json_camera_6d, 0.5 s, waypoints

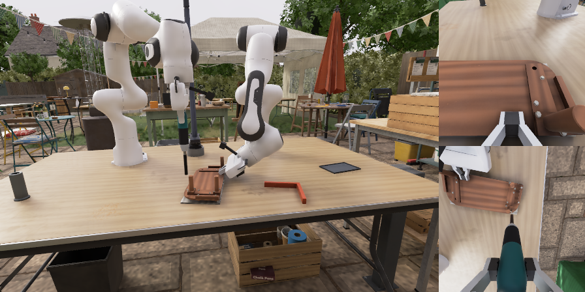R -119 -89 732, 4 97 25, 7 25 -97, 31. L 10 107 973, -83 51 22, 10 -25 96, 0. Camera 380, -3 -97 -25
{"right": {"position": [-0.119, -0.089, 0.732], "rotation": [0.996, -0.058, 0.062, 0.075, 0.245, -0.967], "gripper": 0.031}, "left": {"position": [0.010, 0.107, 0.973], "rotation": [-0.546, -0.824, -0.152, 0.102, -0.245, 0.964], "gripper": 0.000}}

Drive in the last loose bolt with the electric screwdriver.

{"right": {"position": [-0.119, -0.089, 0.732], "rotation": [0.996, -0.059, 0.062, 0.075, 0.245, -0.967], "gripper": 0.022}, "left": {"position": [0.010, 0.112, 0.976], "rotation": [-0.552, -0.820, -0.155, 0.101, -0.250, 0.963], "gripper": 0.000}}
